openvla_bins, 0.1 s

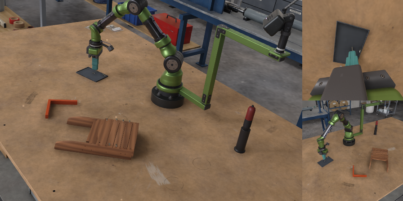R -302 -180 1996, -10 86 51, 18 -49 86, 0. Camera 1696, 11 -85 -51

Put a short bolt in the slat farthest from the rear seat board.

117 125 128 128 129 126 30
